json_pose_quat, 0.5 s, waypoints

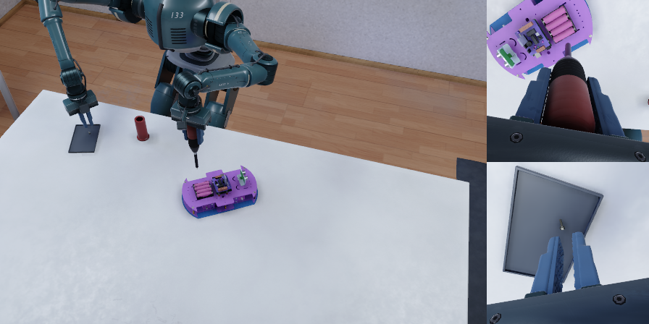R 466 -151 57, 2 9 -100, -88 48 2, 12. L 513 369 272, -1 1 -100, 7 -100 -1, 35. Base. Camera 1404 1029 1378, -59 -32 -74, -48 88 0
{"right": {"position": [0.466, -0.151, 0.057], "rotation": [0.033, -0.511, 0.858, 0.032], "gripper": 0.012}, "left": {"position": [0.513, 0.369, 0.272], "rotation": [0.003, -0.999, -0.035, 0.007], "gripper": 0.035}, "base": [0.000, 0.000, 0.000]}

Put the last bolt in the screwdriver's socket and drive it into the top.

{"right": {"position": [0.463, -0.163, 0.034], "rotation": [0.003, -0.501, 0.865, 0.002]}, "left": {"position": [0.520, 0.472, 0.237], "rotation": [0.005, -0.999, 0.032, 0.006], "gripper": 0.000}}
